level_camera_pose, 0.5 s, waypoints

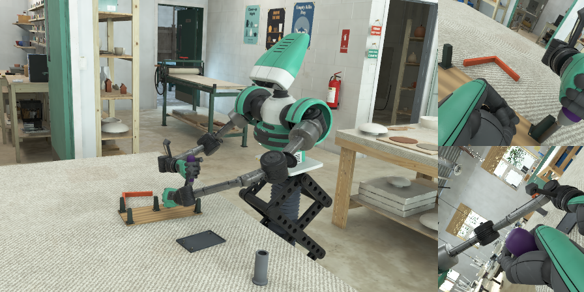R -30 500 1613, 99 -12 -3, -3 -4 -100, 0, tips 35 63 103, 20 35 71, 6 36 68, -9 33 63, -22 32 60. L -134 629 1554, 25 51 83, 96 -1 -29, 0, tips 21 -44 81, 17 -47 124, 6 -43 74, -10 -40 66, -22 -39 60. Base. Camera 686, 1 25 97, 100 -5 0
R492625653599488497497496400000t500500500i500500500m500500500r500500500l500500500 L466657639525551583596499471000t500500500i500500500m500500500r500500500l500500500 B500500500

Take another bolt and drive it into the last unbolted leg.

R492627652599488497497497400000t499502499i501510483m500510490r499512492l500511490 L466657638525551582596499471000i500498501
